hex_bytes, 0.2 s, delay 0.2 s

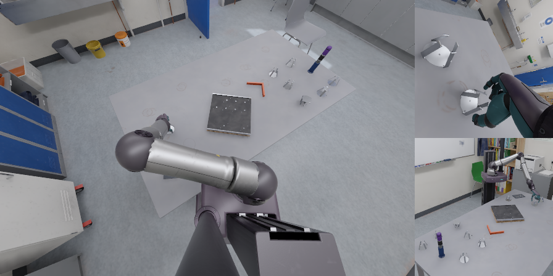R -262 794 448, 22 95 21, -69 0 72, 44, tips 15 6 124, 15 87 125, 6 44 75, -10 40 66, -21 39 60. Base. Camera 847, 0 91 41, 100 0 0

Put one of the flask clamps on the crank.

800800800800800800BE180080D8008007E6800800800800800800800800800800800800800
